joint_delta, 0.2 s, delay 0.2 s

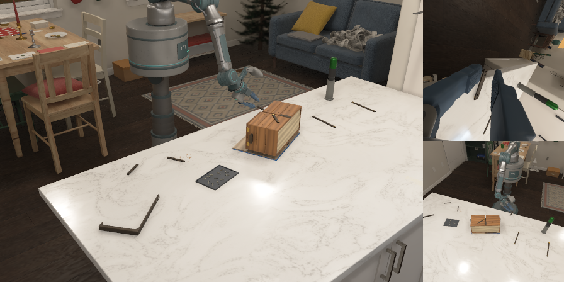R joints 32 83 75 73 52 -62, 629 -151 799, 40 63 -66, 36 55 75, 24. Torso joints 365. Base. Camera 1178 -2178 1674, -32 82 -47, 93 36 -1

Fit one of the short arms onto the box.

R501509492502496498500 B500500500
